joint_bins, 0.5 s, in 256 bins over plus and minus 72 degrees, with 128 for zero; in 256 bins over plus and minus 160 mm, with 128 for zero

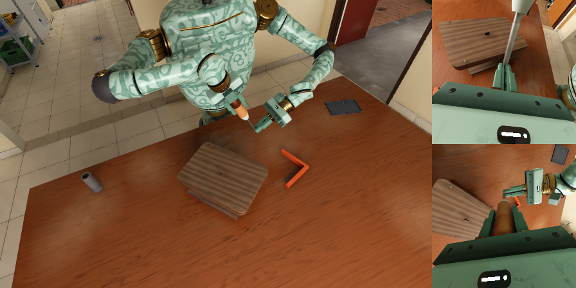R joints 106 38 -87 115 129 -84 101, 421 -49 312, -1 41 -91, 0 91 41, 34. L joints 56 45 -67 111 113 -51 146, 421 26 172, 0 -86 -51, -100 0 1, 3. Torso joints 317. Base. Camera 988 -295 840, -64 17 -75, 37 92 -11

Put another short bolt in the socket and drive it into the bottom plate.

128 128 128 128 128 128 128 57 127 128 128 127 129 128 126 10 128 128 128 128
